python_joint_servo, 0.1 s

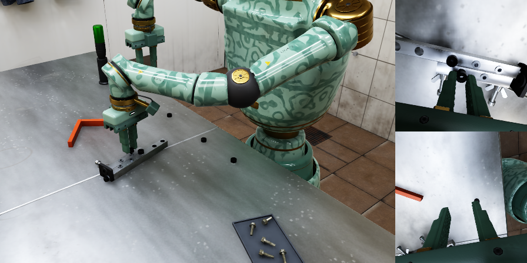R joints 136 60 -124 136 -109 90 -47, 377 -250 163, -1 0 -100, -100 0 1, 34. L joints 80 -6 -70 55 98 -116 19, 565 -44 46, -1 1 -100, 97 24 -1, 16. Torso joints 238. Base. Camera 951 760 613, -52 -68 -51, -79 61 0
right.servo_j([2.369, 1.054, -2.168, 2.368, -1.894, 1.576, -0.822])
right.gripper.move(0.034)
left.servo_j([1.393, -0.109, -1.217, 0.964, 1.705, -2.030, 0.335])
left.gripper.move(0.016)
torso.move(0.238)
base.move(0.000, 0.000, 0.000)

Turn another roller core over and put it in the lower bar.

left.servo_j([1.383, -0.108, -1.219, 0.961, 1.690, -2.016, 0.326])
left.gripper.move(0.011)
